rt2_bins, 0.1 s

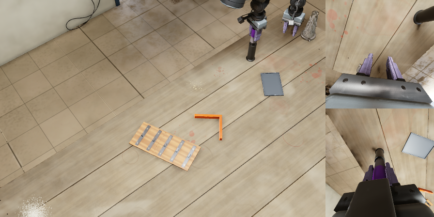R 304 79 167, 0 1 -100, 99 -17 0, 34. L 379 261 137, 0 0 -100, -94 -35 0, 40. Base. Camera 1227 -1061 1563, -50 30 -81, 59 80 -7

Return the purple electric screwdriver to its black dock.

0 128 128 128 128 128 128 107 128 128 128 128 128 128 146 128 128 128
